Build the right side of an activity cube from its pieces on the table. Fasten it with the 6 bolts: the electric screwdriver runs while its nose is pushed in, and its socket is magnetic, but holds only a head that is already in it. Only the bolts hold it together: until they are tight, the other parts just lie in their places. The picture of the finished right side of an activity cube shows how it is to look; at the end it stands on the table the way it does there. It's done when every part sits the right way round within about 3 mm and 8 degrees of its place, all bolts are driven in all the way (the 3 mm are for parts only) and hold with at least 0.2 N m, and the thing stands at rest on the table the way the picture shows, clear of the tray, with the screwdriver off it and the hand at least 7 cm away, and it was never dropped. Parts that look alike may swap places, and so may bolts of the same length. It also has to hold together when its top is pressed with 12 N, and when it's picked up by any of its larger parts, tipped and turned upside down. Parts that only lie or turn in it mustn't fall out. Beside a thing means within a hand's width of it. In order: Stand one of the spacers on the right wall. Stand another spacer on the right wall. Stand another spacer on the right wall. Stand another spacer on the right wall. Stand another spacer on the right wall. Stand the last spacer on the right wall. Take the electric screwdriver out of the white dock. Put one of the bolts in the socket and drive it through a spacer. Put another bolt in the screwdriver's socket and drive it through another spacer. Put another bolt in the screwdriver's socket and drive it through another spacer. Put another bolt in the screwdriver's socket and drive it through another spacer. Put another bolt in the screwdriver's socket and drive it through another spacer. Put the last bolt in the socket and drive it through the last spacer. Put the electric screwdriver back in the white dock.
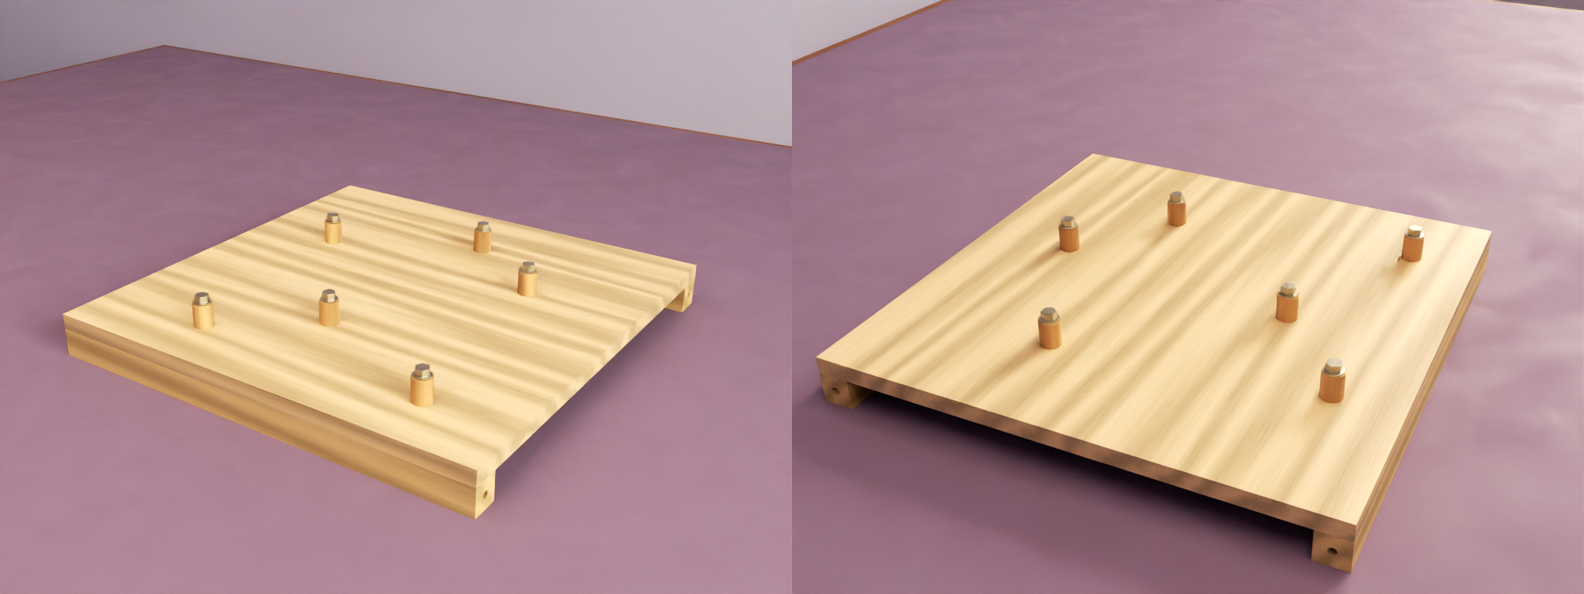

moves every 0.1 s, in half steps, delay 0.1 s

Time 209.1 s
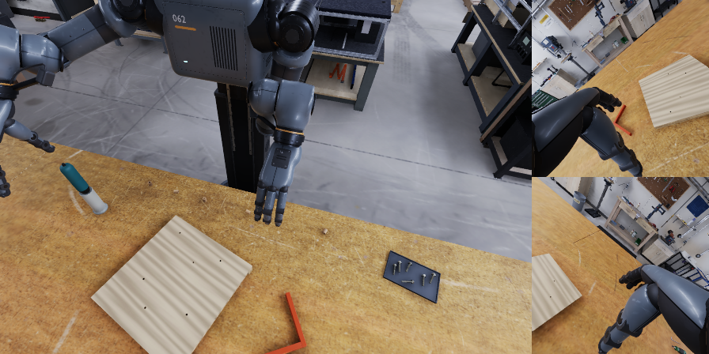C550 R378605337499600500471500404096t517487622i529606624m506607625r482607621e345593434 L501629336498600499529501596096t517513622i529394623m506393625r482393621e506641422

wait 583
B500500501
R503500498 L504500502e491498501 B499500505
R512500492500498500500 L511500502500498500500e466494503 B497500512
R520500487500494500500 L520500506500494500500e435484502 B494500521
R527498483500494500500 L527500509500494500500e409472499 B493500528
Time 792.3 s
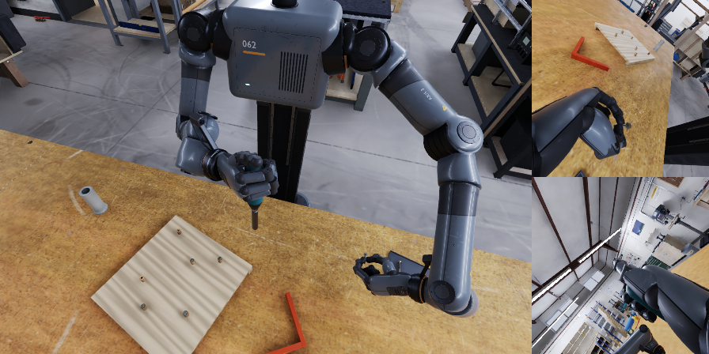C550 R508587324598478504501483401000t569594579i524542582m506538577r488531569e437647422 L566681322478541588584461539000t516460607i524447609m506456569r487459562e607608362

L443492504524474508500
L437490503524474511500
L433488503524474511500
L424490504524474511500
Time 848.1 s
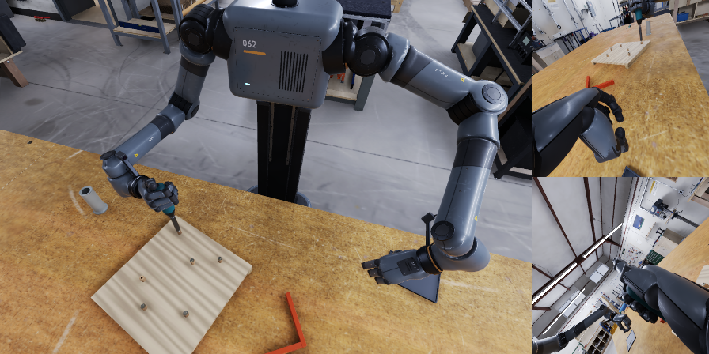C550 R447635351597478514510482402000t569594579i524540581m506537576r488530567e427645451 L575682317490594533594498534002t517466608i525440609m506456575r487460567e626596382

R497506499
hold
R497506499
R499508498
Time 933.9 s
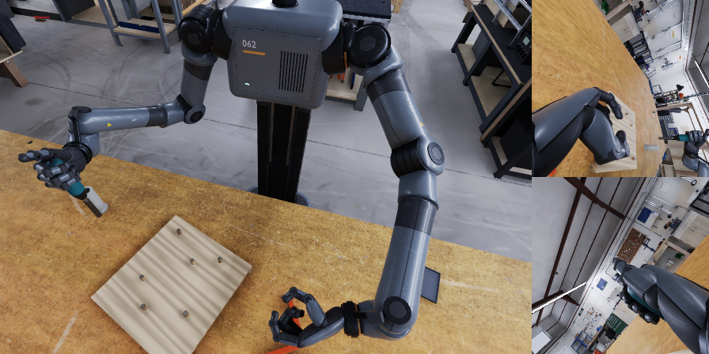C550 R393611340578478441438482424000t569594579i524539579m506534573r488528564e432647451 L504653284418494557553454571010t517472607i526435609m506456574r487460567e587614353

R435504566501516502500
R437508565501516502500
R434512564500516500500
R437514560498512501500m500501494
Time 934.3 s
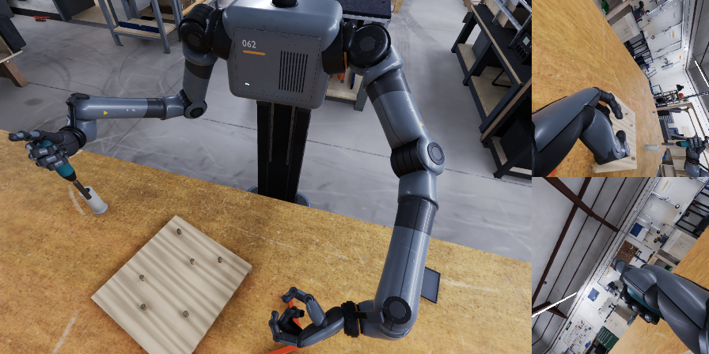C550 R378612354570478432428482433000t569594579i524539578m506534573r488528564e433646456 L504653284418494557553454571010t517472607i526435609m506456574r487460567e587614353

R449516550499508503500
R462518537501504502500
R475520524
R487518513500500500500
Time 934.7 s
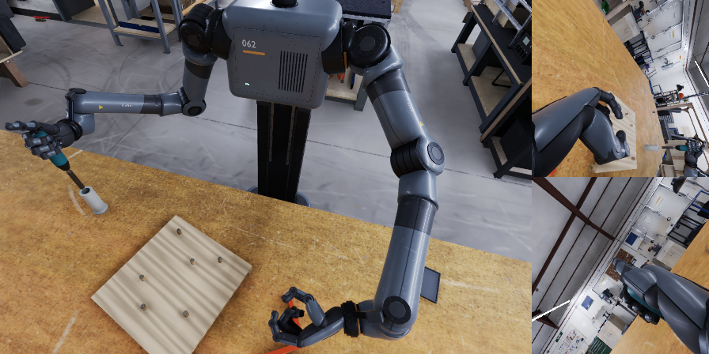C550 R368616364566478428425481437000t569594579i524539578m506534573r488528564e431645457 L504653284418494557553454571010t517472607i526435609m506456574r487460567e587614353

R496510505
hold
R503498501
hold
hold
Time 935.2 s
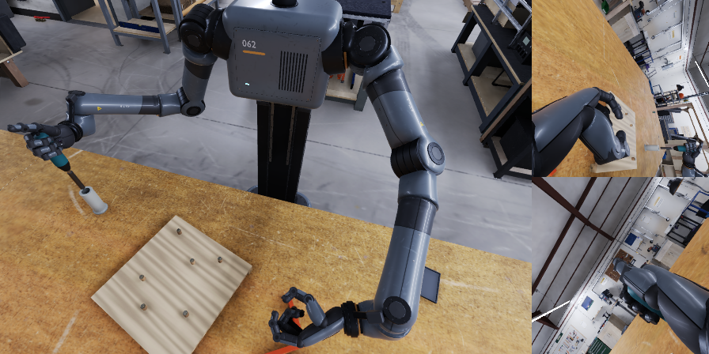C550 R367619365566478428425481437000t569594579i524539578m506534573r488528564e431646457 L504653284418494557553454571010t517472607i526435609m506456574r487460567e587614353

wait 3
R500498500503500501500
hold
R503498501501500502500
R503498501
hold
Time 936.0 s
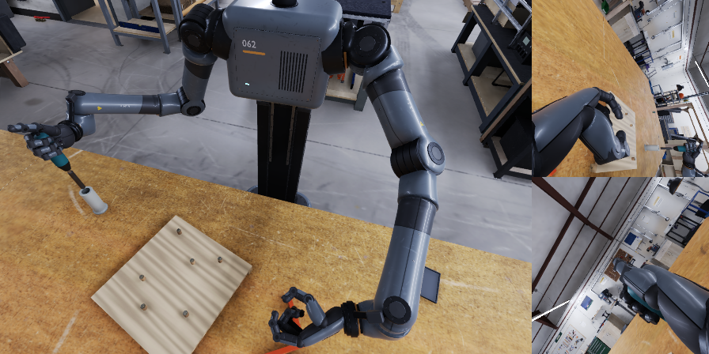C550 R367619365566478428425482437000t569594579i524539578m506534573r488528564e431645457 L504653284418494557553454571010t517472607i526435609m506456574r487460567e587614353

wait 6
R500500500
R502506499
R505514497
R503526498
R500536500
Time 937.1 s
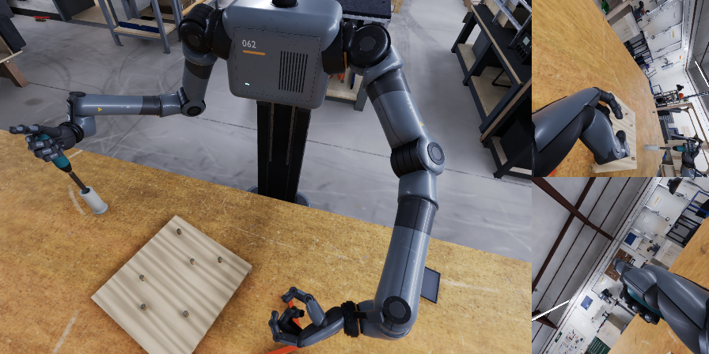C550 R367621364566478428425482437000t569594579i524539578m506534573r488528564e432646456 L504653284418494557553454571010t517472607i526435609m506456574r487460567e587614353

R500544500
R502550499
R503552501r500503494
R501550502
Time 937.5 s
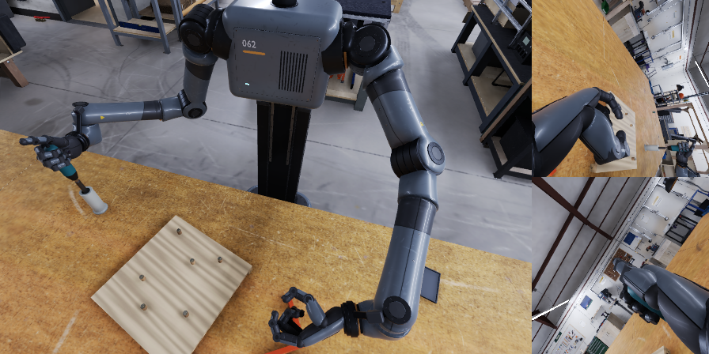C550 R367631364566478428425482437000t569594579i524539578m506534573r488528564e433647454 L504653284418494557553454571010t517472607i526435609m506456574r487460567e587614353

R501542502
R502534499
R502528499
R503522501
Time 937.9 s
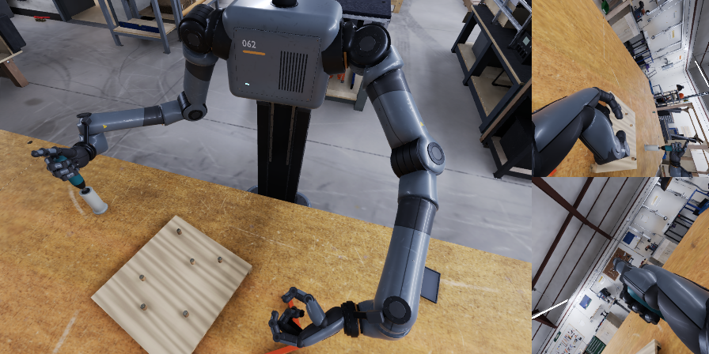C550 R367641364566478428425482437000t569594579i524539578m506534573r488528564e433647451 L504653284418494557553454571010t517472607i526435609m506456574r487460567e587614353

R503510501
hold
hold
hold
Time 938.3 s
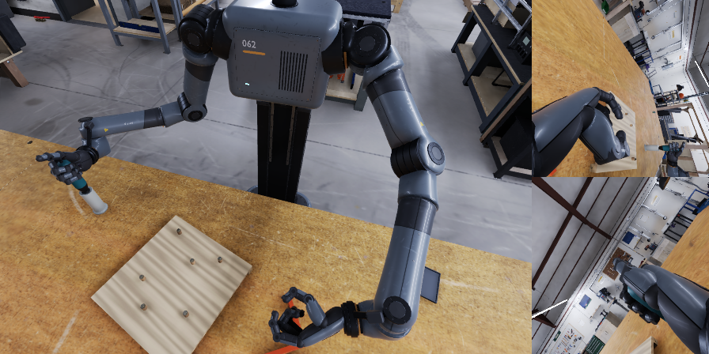C550 R367643364566478428425482437000t569594579i524539578m506534573r488528564e433647451 L504653284418494557553454571010t517472607i526435609m506456574r487460567e587614353

hold
R501502502
R501506502
R501506502
R501506502
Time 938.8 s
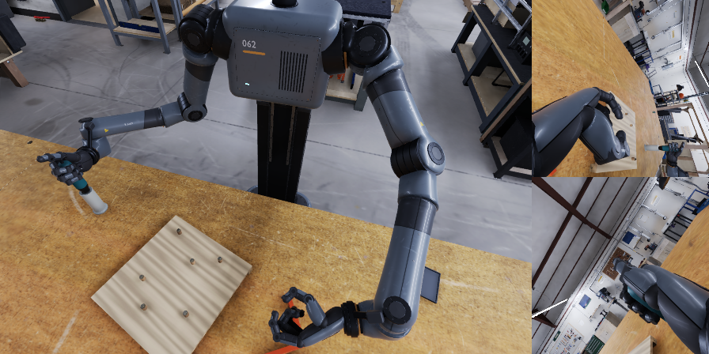C550 R367644364566478428425482437000t569594579i524539578m506534573r488528564e433647451 L504653284418494557553454571010t517472607i526435609m506456574r487460567e587614353

R501506502501500502500
R500506500
R500506500
R500506500
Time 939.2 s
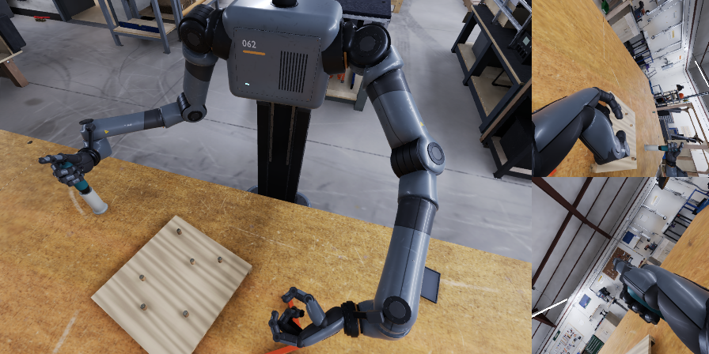C550 R367646364566478428425481437000t569594579i524539578m506534573r488528564e433647450 L504653284418494557553454571010t517472607i526435609m506456574r487460567e587614353

R500506500
R501506502
R501506502
R500498500
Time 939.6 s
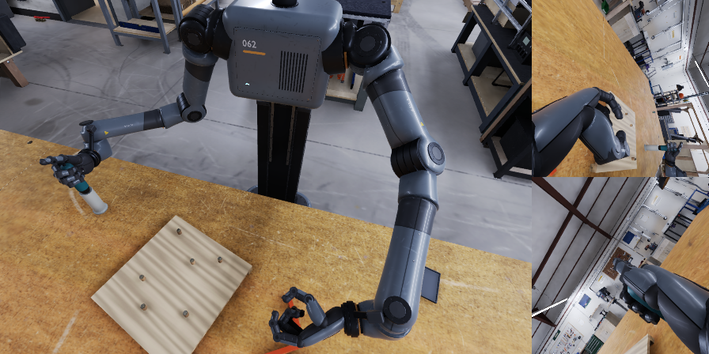C550 R367647364566479428425481437000t569594579i524539578m506534573r488528564e433647450 L504653284418494557553454571010t517472607i526435609m506456574r487460567e587614353

hold
hold
hold
hold
hold
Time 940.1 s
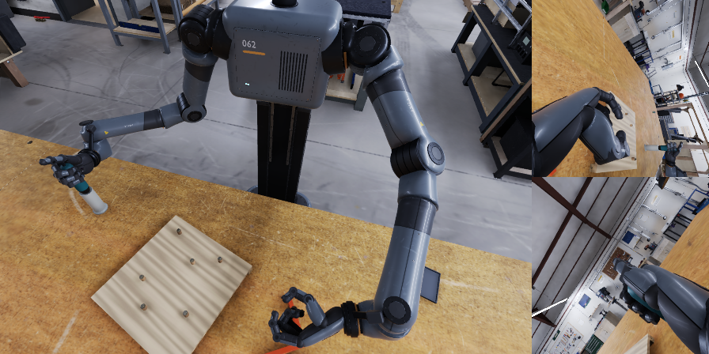C550 R367646364566479428425481437000t569594579i524539578m506534573r488528564e433647450 L504653284418494557553454571010t517472607i526435609m506456574r487460567e587614353

hold
R501500502500500500500t499501500i500501497m500502497r500504498
Ri501508504m500510509r499511512
Ri501518511m500523520r498522522
Rt497502500i501519511m500524520r498528523
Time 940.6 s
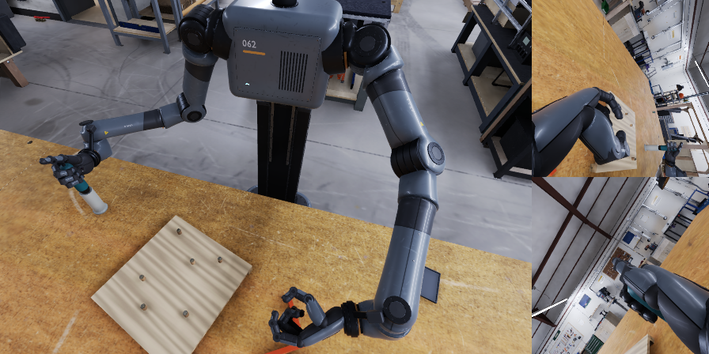C550 R367647365566479428425481437000t569594579i525547585m506544584r487538577e433647450 L504653285418494557553454571010t517472607i526435609m506456574r487460567e587614353

Ri501515507m500519513r498523515
Ri501509503m500509505r499511506
Ri500503501
hold
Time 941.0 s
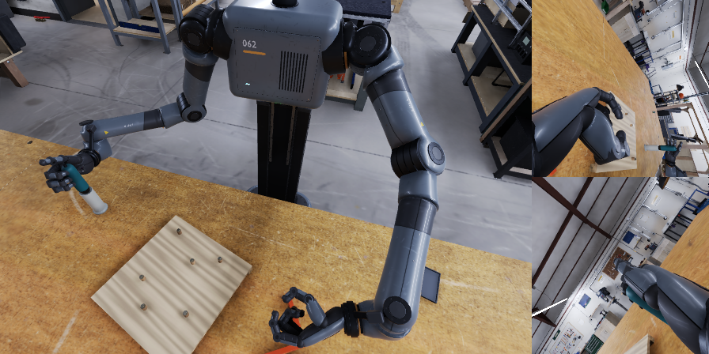C550 R367646365566479428425481437000t567595579i526562592m506562596r486559591e433647450 L504653284418494557553454571010t517472607i526435609m506456574r487460567e587614353

R498500501i501509507m500511508r499511509
R495500503i501514511m500517512r499516512
R492500503i501514508m500515509
R491498501i501510505m500512506r499510505
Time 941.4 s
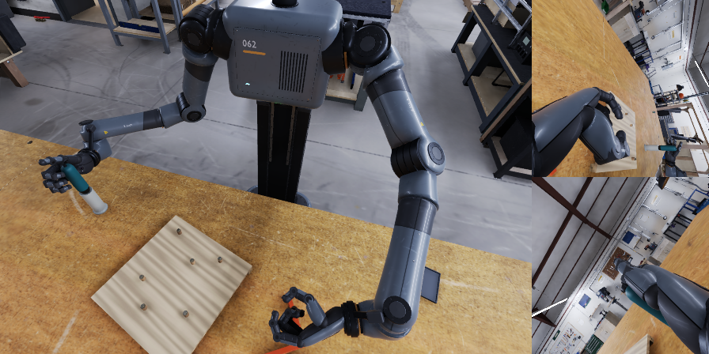C550 R366647365566479428425481437000t567595579i527575602m506578607r485573603e432647450 L504653284418494557553454571010t517472607i526435609m506456574r487460567e587614353

R494492502i500506503m500507503r500506503
R497484502
R501472502
R502460499
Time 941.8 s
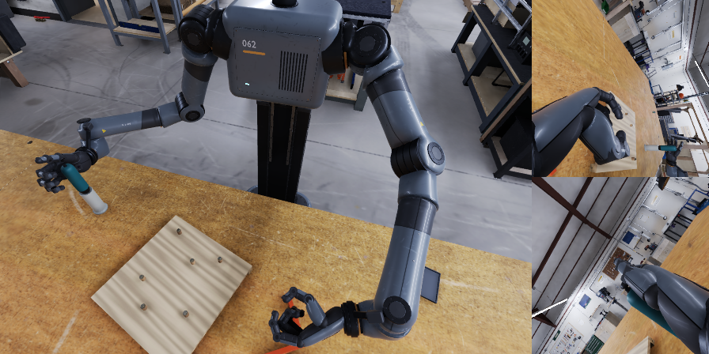C550 R366643365566479428425481437000t567595579i527581605m506584610r484579605e432647451 L504653284418494557553454571010t517472607i526435609m506456574r487460567e587614353

R502452499
R501442502
R499436503
R498432501
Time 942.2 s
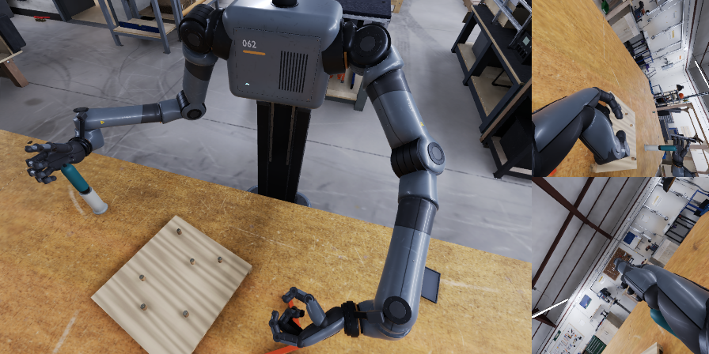C550 R366631365566479428425481437000t567595579i527581605m506584610r484579606e432646454 L504653284418494557553454571010t517472607i526435609m506456574r487460567e587614353

R500434500
R500442500
R501454502
R500464500
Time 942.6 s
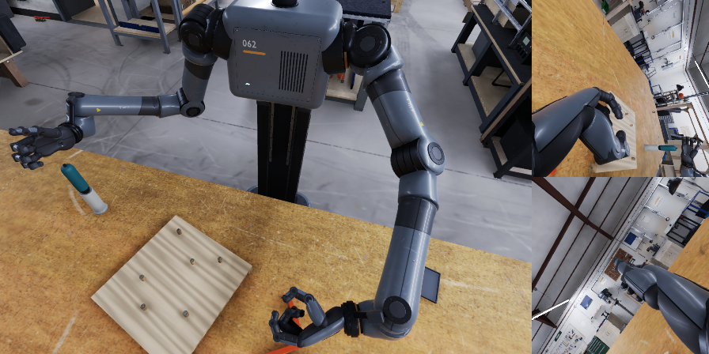C550 R366619365566479428425481437000t567595579i527581605m506584610r484579606e431645456 L504653284418494557553454571010t517472607i526435609m506456574r487460567e587614353

R500474500
hold
hold
hold
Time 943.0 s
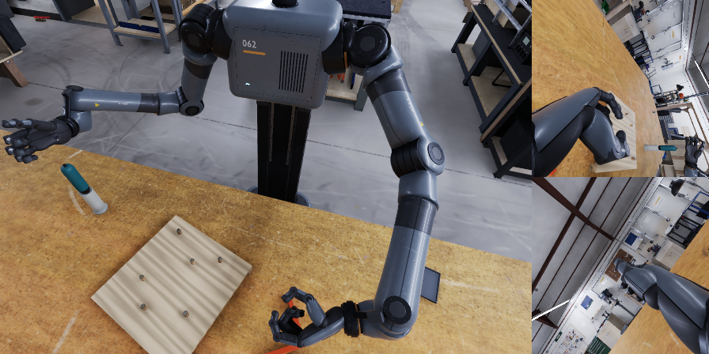C550 R366615365566479428425481437000t567595579i527581605m506584610r484579606e430645457 L504653284418494557553454571010t517472607i526435609m506456574r487460567e587614353

hold
hold
hold
hold
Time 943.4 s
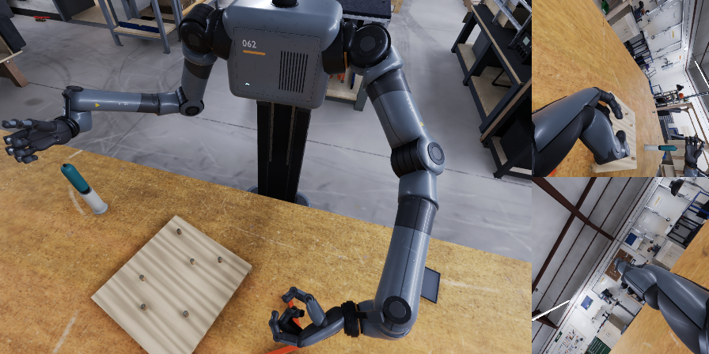C550 R366615365566479428425481437000t567595579i527581605m506584610r484579606e430645457 L504653284418494557553454571010t517472607i526435609m506456574r487460567e587614353

hold
hold
hold
hold
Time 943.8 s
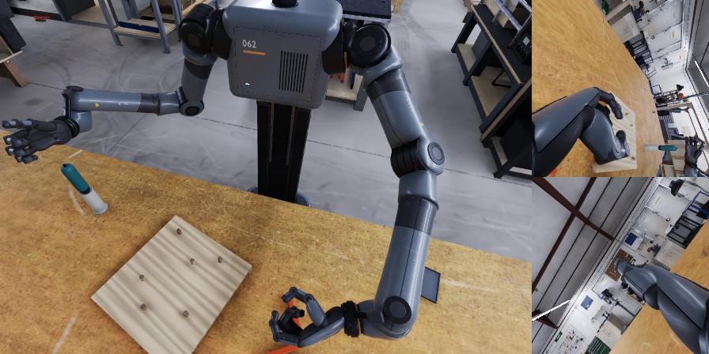C550 R366615365566479428425481437000t567595579i527581605m506584610r484579606e430645457 L504653284418494557553454571010t517472607i526435609m506456574r487460567e587614353

done
